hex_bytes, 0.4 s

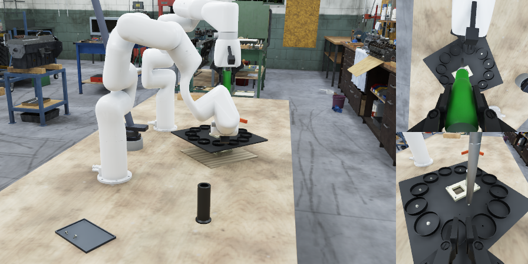R 107 456 1475, 0 47 88, 100 0 0, 11. L 117 247 1529, 1 100 0, -100 2 -9, 34. Camera 596, 1 29 96, 100 -2 0

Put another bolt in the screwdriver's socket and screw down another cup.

66A5324A582469186DE058CC6DB8B98008007FFFFF
